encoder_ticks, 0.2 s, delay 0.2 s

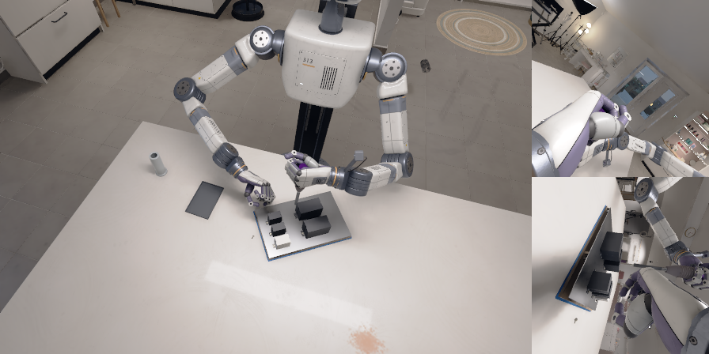R joints 46 49 -67 104 103 -20 -108, 569 -69 858, 76 37 -53, -34 93 15, 4, tips 18 33 107, 18 61 108, 6 43 74, -10 40 66, -21 39 60. L joints 36 24 -27 103 109 -51 32, 500 -16 1091, -48 -88 0, -87 47 -13, 0, tips 36 -65 102, 20 -37 69, 5 -35 70, -9 -30 67, -21 -28 66. Torso joints 653. Base. Camera 1045 80 1784, -54 -16 -83, -30 95 2
2573,2603,1288,3227,3218,1817,821,4,18,33,107,18,61,108,6,43,74,-10,40,66,-21,39,60,2455,2326,1737,3220,3289,1473,2411,0,36,-65,102,20,-37,69,5,-35,70,-9,-30,67,-21,-28,66,653,0,0,2048

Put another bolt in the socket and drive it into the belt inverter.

2603,2605,1244,3308,2757,1808,1409,4,18,34,107,18,60,108,6,43,75,-10,40,67,-21,39,59,2397,2385,1782,3280,3332,1454,2397,0,34,-68,100,22,-44,56,5,-43,57,-10,-42,50,-23,-41,47,653,0,0,2048
